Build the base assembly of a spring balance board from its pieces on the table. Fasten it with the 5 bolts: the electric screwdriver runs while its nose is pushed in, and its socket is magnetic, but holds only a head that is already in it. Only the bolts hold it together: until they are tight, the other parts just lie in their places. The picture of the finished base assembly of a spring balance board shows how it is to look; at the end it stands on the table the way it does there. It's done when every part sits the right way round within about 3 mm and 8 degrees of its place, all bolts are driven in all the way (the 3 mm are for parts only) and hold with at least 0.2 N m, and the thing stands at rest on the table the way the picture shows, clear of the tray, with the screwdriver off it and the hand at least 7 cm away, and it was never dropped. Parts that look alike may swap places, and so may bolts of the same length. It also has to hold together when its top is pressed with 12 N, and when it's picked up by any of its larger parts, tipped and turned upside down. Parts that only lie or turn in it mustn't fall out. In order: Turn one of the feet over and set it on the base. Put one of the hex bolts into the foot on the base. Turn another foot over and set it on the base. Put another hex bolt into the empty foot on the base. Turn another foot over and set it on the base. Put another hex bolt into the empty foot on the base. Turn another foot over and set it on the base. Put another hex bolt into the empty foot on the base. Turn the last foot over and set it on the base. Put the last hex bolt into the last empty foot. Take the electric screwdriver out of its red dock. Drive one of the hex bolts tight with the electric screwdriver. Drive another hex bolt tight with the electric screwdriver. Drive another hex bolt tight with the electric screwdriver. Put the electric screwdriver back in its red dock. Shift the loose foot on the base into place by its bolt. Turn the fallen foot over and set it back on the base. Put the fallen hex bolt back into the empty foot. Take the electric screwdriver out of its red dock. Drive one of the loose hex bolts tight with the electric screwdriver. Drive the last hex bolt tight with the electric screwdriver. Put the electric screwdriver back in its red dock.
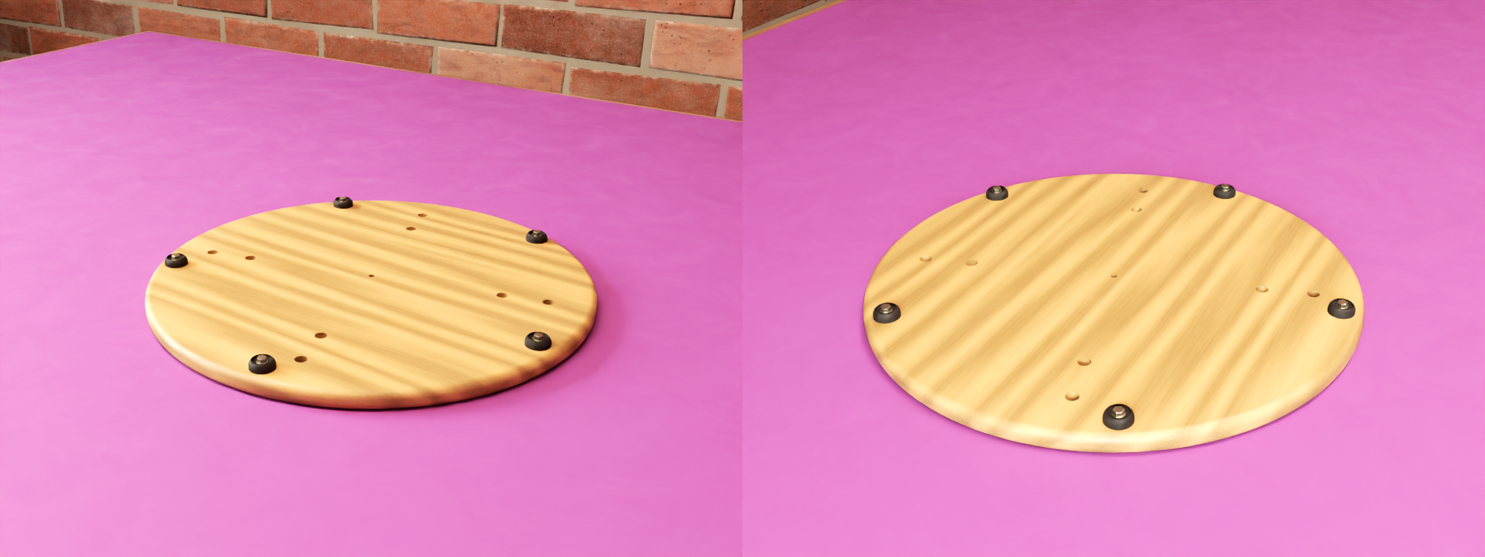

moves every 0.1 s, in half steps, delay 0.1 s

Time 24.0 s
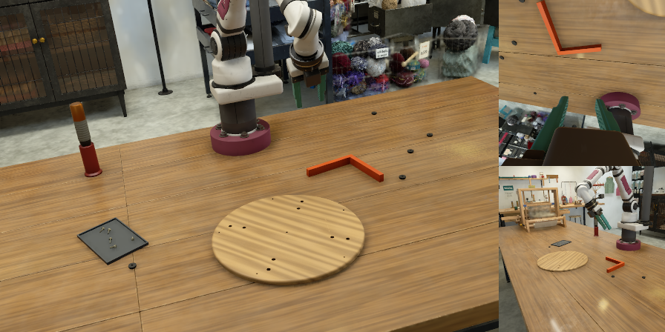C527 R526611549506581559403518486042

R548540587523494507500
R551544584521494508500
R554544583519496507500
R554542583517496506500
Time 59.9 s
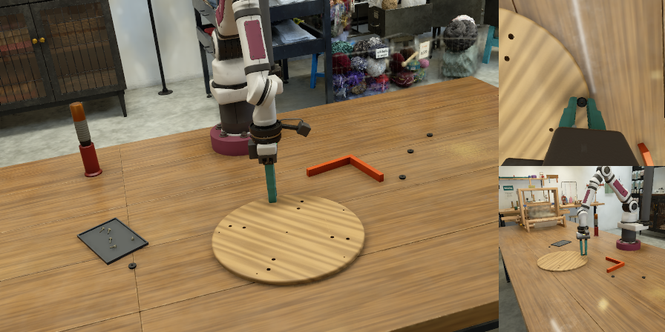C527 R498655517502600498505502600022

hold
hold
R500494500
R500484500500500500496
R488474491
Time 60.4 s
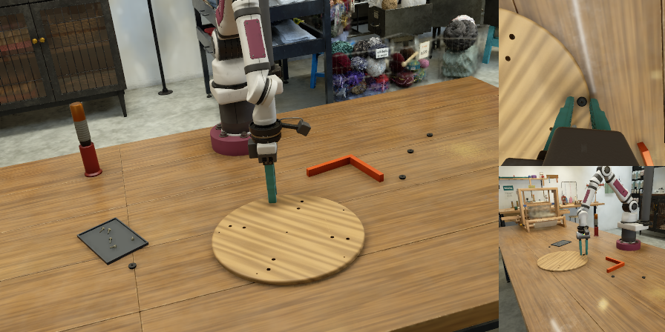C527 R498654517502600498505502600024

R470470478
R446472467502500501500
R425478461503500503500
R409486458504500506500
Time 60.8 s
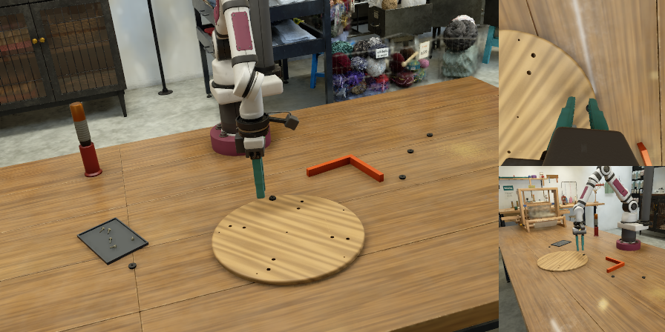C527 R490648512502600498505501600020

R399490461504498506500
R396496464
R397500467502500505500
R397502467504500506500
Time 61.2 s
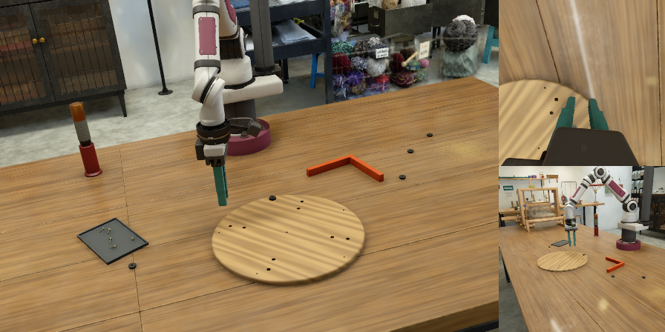C527 R469646504500600501504499600020

R398502463502498505500
R400504459500496506500
R401504456498496506500
R402506454497494507500
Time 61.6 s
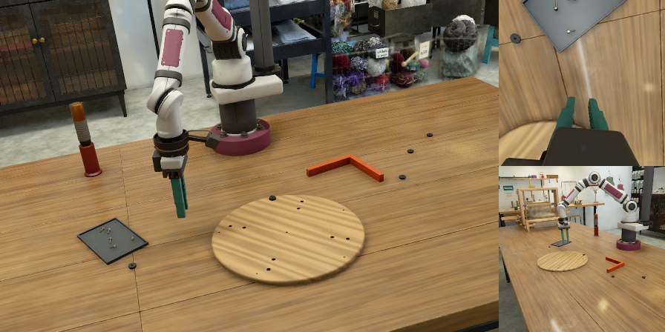C527 R448647496498600503502497600020

R403510458495494507500
R404514465493496506500
R406514470493496506500
R418514479495496507500
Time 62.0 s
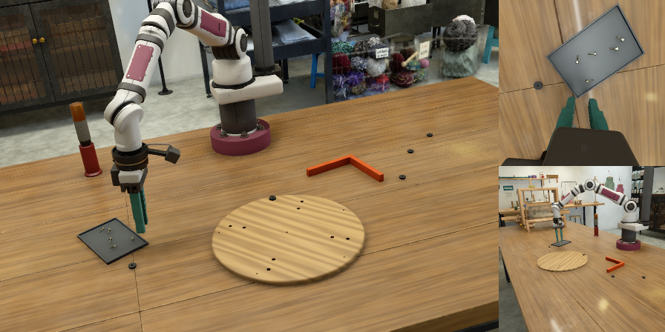C527 R427649488495600500499500600020

R435516486496496505500
R454518491496496505500
R472518496
R486514497
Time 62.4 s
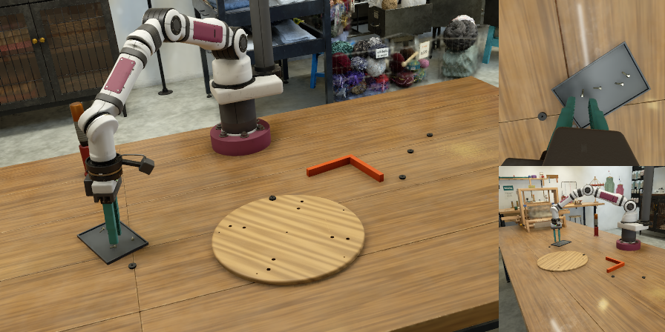C527 R415652485492600498496502600020

hold
hold
hold
hold
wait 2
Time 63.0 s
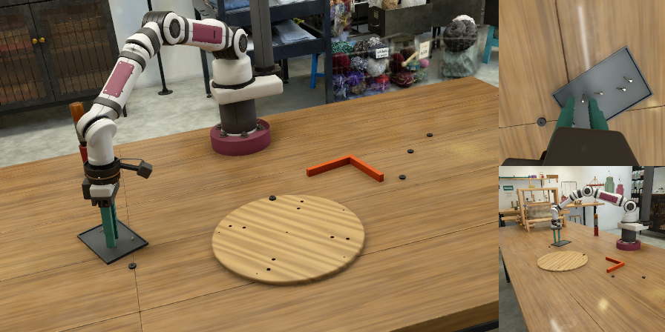C527 R414653485492600498496502600020

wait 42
R500500500500500500493
R502504501500502500500
R504508501500506500500
R504512501500506500500
R503512503500506500500
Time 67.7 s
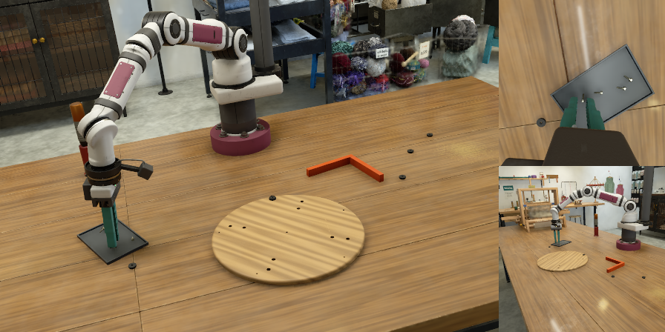C527 R414654485492600498498502600013

R506510502500506500500
R506506502500506500500
R504506501
R501506498
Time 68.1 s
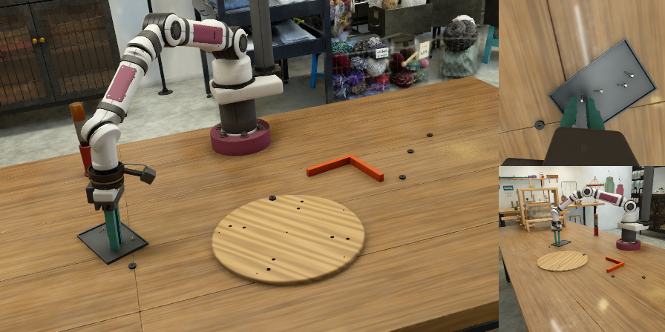C527 R415656485492600498502502600013

R501506498
R500504500
R500506500
R500508500
R500500500
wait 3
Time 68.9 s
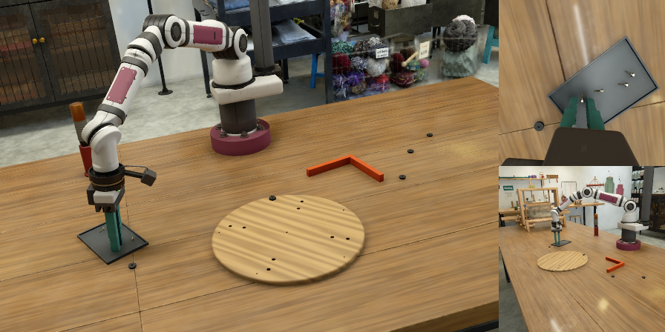C527 R415657485492600498503502600013

hold
hold
R500500500500500500487
hold
R500502500
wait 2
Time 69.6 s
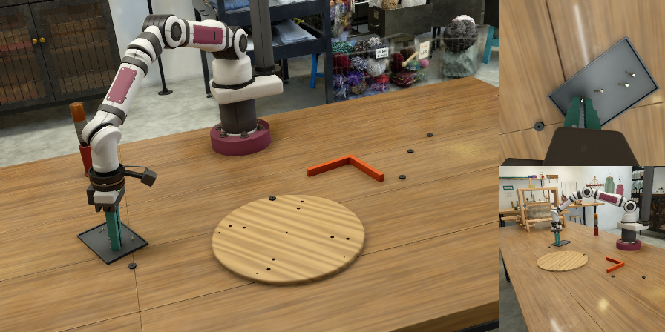C527 R415657485492600498503502600006

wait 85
R502498501
R506490502501500498500
R516482504502500494500
R536480507505498487500
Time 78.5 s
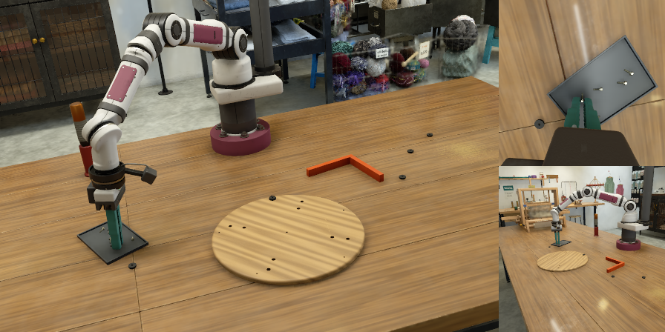C527 R416656485492600498503502600006

R559482514506496479500
R579480522510494469500
R592480527511494461500
R599480532511492455500
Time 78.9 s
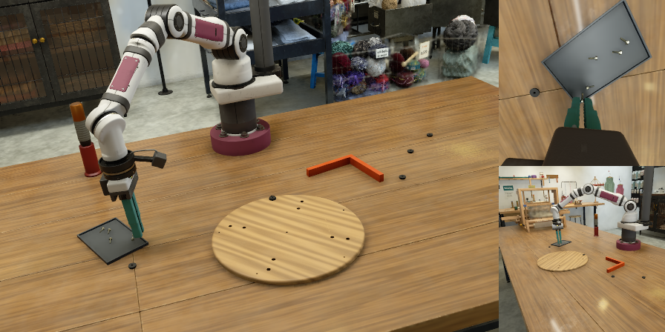C527 R430651489509600503499497600006

R600478534509492448500
R600472534507492443500
R601472532505492438500
R602478531502492432500
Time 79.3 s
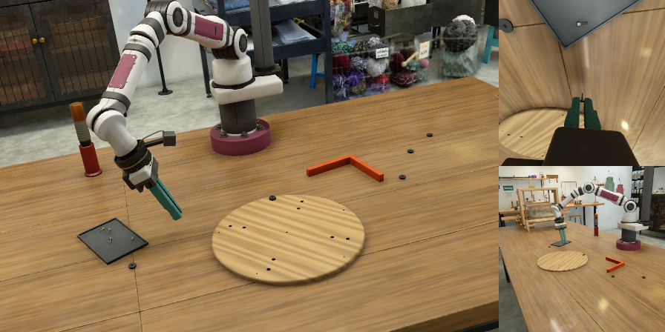C527 R450646496544589510491493599006

R603486529501494432500
R605492528499496431500
R604498525500498434500
R596506524501502442500
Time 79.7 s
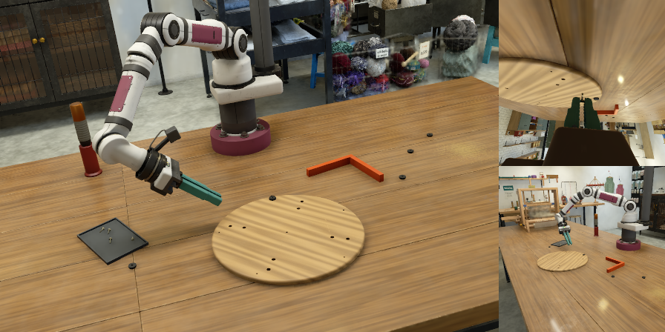C527 R472644501580559513485500599006

R583512523503504452500
R567512521503504465500
R549514519501502475500
R531514514501500485500
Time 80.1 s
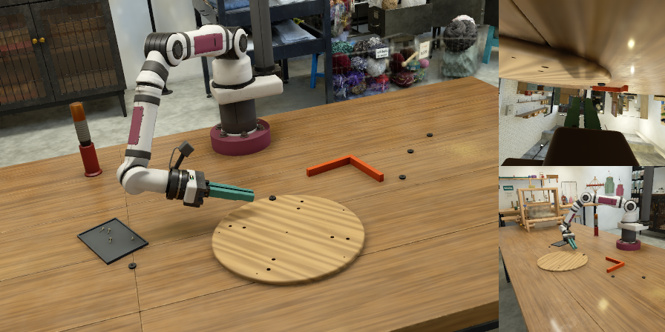C527 R488646506594532512487502599006

R517512511
hold
hold
hold
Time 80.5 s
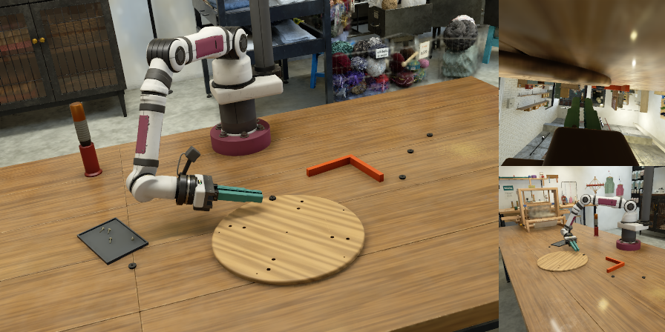C527 R491648508595528512487503599006

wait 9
R503500503
R507500509500502500500
R512500518
R516502525
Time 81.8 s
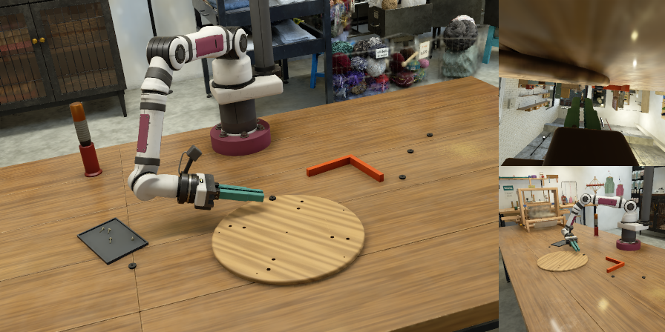C527 R492648510595528511488503599006

R519504529
R518504526
R516504521
R511504517
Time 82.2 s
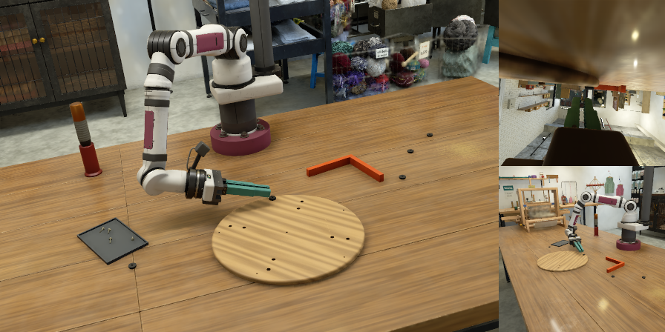C527 R496649515595528511488503599006

R508504512
R506504507
R503504503
hold
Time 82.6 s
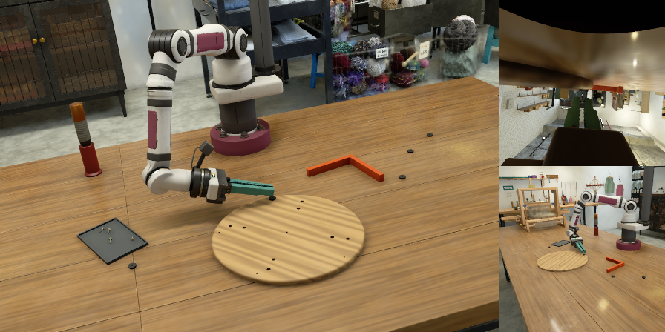C527 R497650517595528511488502599006

hold
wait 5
R499502502498500499500
R499504502496500500500
R499504502493500502500
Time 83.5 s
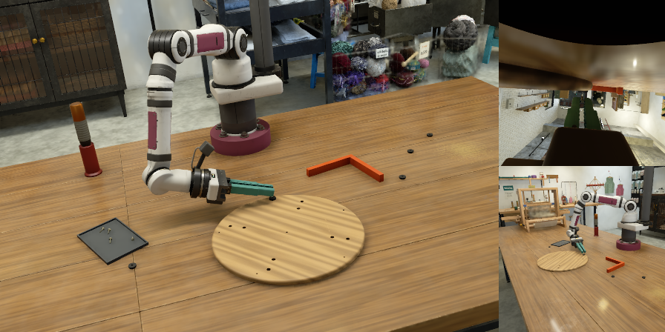C527 R497650517595528511488503599006

hold
R500504500
hold
R500506500
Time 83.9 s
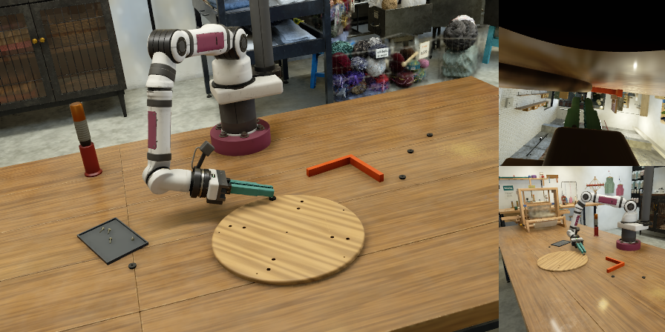C527 R497651518595528510488506599006

hold
hold
R500504500
hold
hold
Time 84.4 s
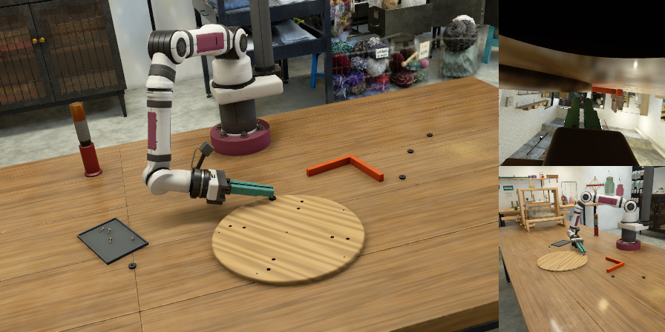C527 R497651517595528510488506599006

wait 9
R501504498
R503504497
hold
R502502501
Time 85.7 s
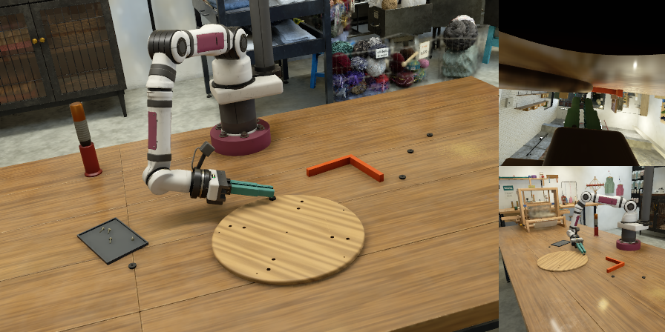C527 R497651517595529510488506599006

hold
R499502502
hold
R499502502
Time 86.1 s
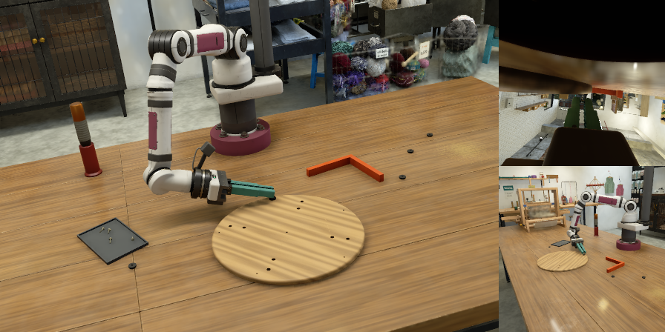C527 R497651518595529510488506599006

R497502501
hold
R498504499
R499504497
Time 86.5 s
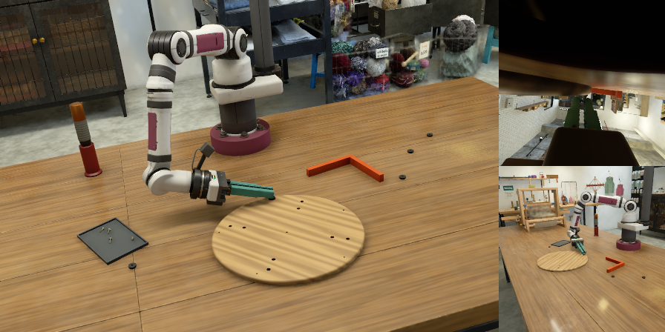C527 R497652518595529510488506599006

hold
R501504498
R501502496
hold
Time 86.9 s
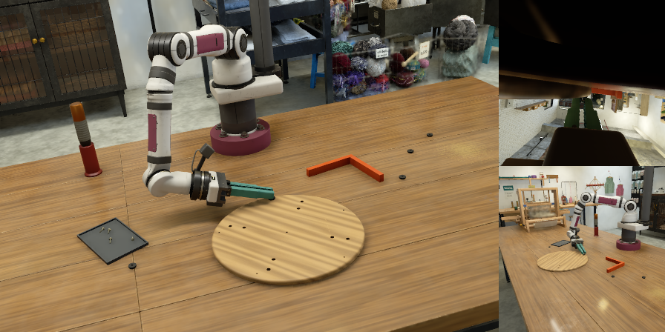C527 R497652517595528510488505599006

R503502497
hold
R502502501
hold
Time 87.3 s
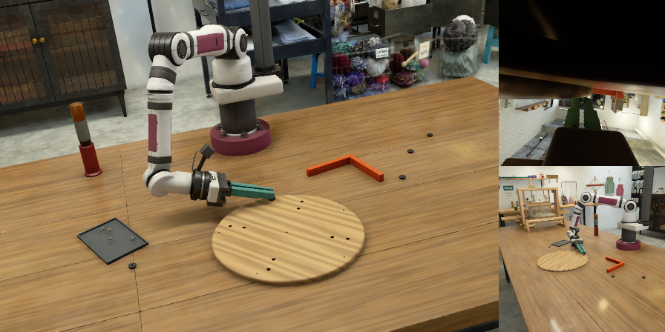C527 R497652517595528510488506599006

hold
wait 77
R500502500502500501500
R500500500504500500500
hold
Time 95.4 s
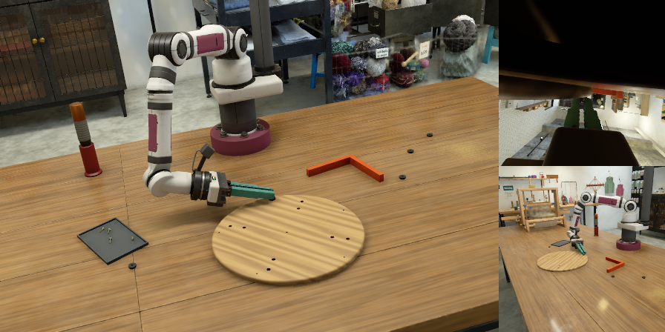C527 R497652517595528510488505599006

R500500500500500500514
R500500500500500500507
hold
hold
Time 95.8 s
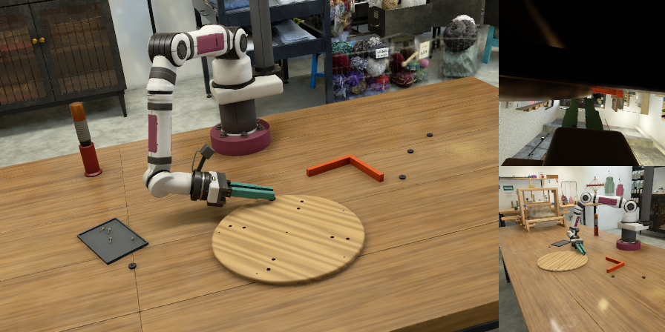C527 R497652517595528511488504599015

hold
R500492500
R500482500500500500529
R515476506499494502500
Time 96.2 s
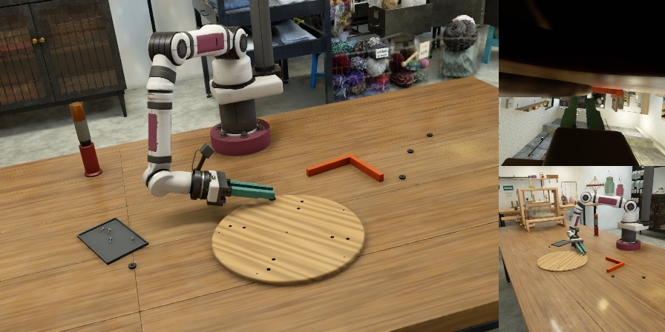C527 R497651517595528510488504599013

R538472512500486504500
R563478524500478504500
R583486536500470504500
R594490545502466505500
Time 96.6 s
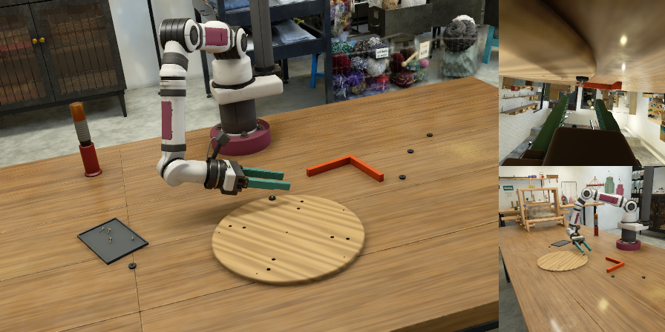C527 R507646521593531522476503597042

R598492553502466505500
R596492556502470505500
R592494561503472503500
R588496562502472501500
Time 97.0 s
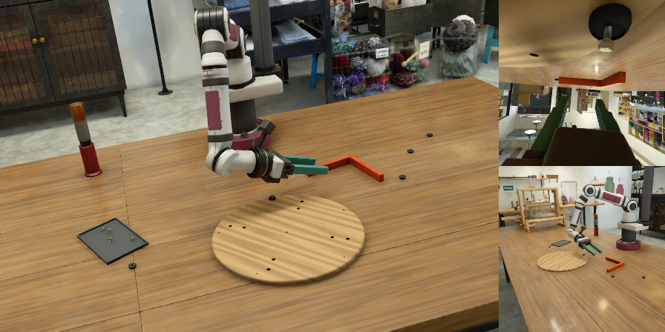C527 R529644532583535543454500589042

R587496563504474500500
R589496564504478501500
R591494565504480501500
R591496563504484501500
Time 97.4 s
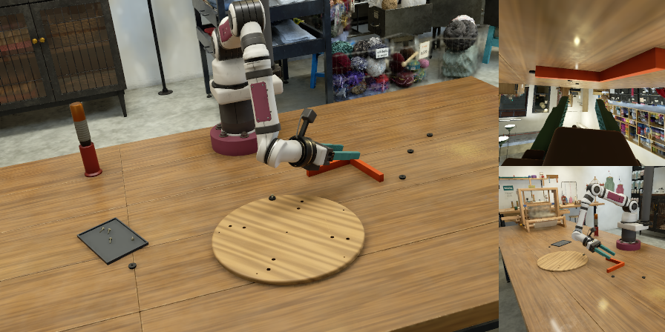C527 R548643546573535559438498578042

R593500559502486501500
R592506555499488502500
R593510553497488501500
R595512554495490502500
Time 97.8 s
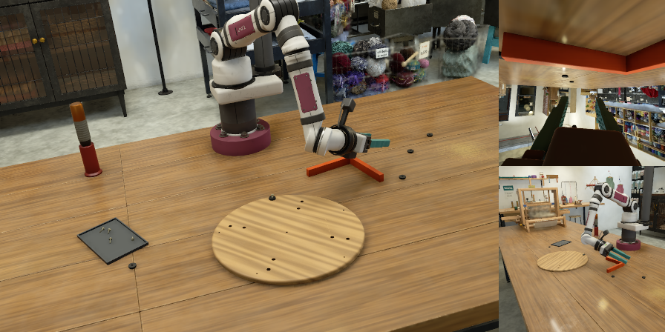C527 R568644559565536567429496571042

R599514555493492502500
R595514558491492501500
R590514560491492501500
R583514562491492501500
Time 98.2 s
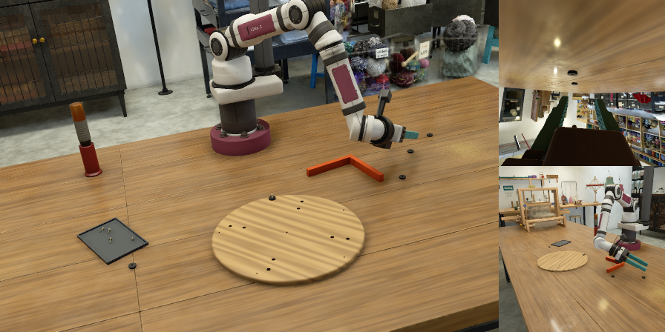C527 R591647573558541571423498564042

R576514564491494501500
R562514556492496499500
R551514545492496499500
R535514531
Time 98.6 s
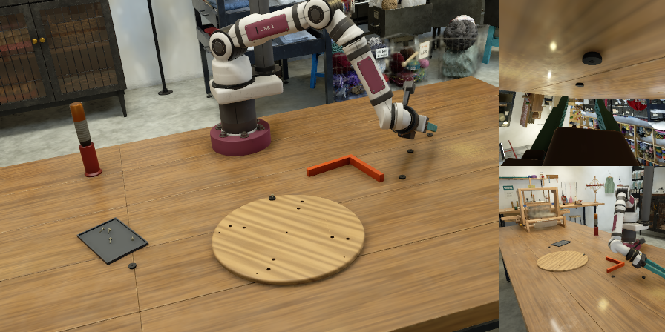C527 R603650584554545571420501560042

R521516519498500499500
R510512508498500499500
R504504501
hold
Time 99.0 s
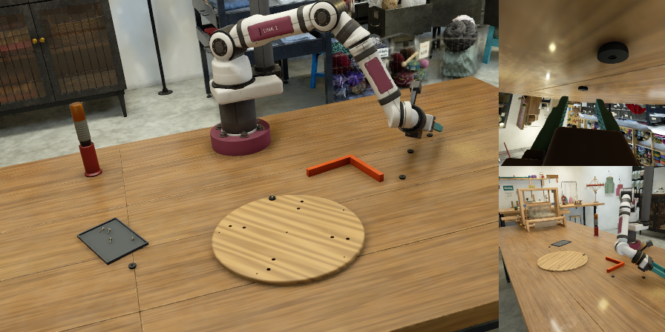C527 R607652588553547571419502559042

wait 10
R500500500500500500484
R500504500
R500508500
R500510500
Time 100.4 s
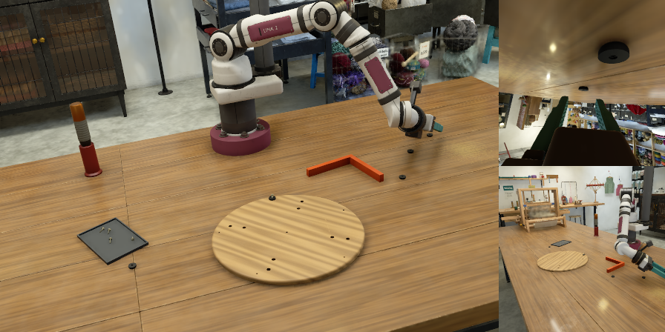C527 R607652588553547571420502559036

R499510502
R501510503
R501510503
hold
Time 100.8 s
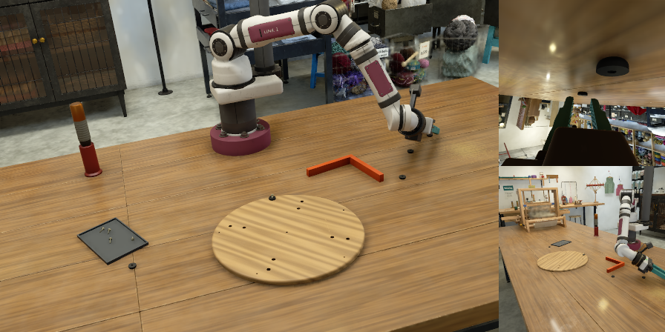C527 R607655588553547571419502559026

R500504500
R500506500
R500506500
R500504500
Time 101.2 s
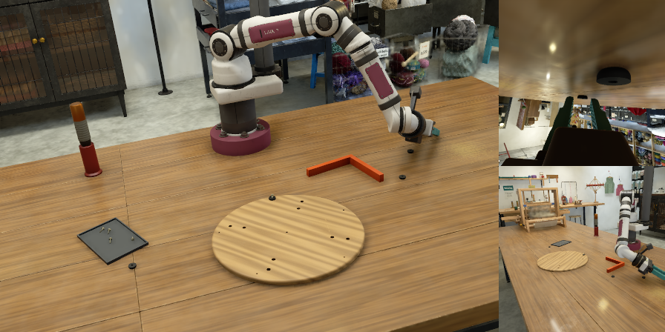C527 R607656588553547571419502559026

R500504500
R500504500
R500508500
R500500500
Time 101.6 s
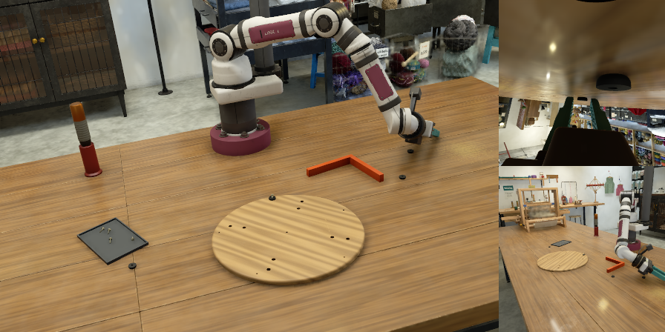C527 R607656588553546571420502559026

hold
hold
hold
hold
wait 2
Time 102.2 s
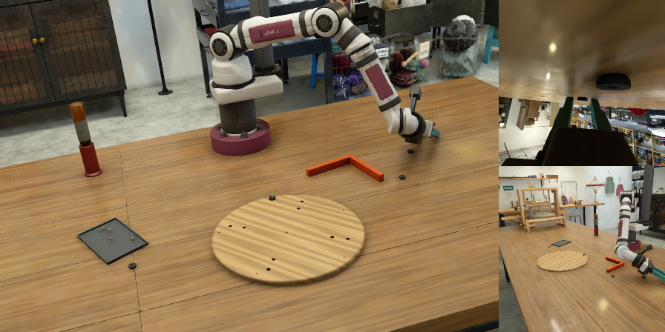C527 R607656588553547571420502559026

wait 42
R500500500500500500488
hold
hold
hold
R499496497
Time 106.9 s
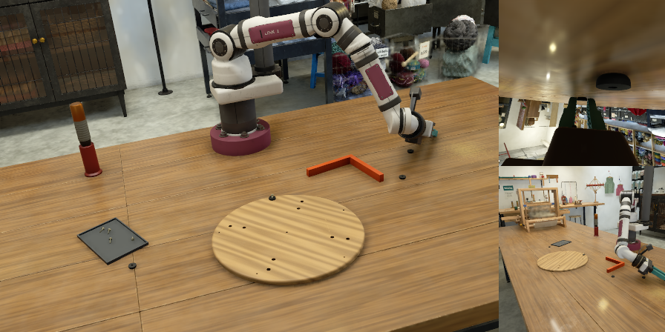C527 R607656588553547571420502559015

R498488493498500499500
R494480483493498502500
R486476465486496503500
R477476442479494505500
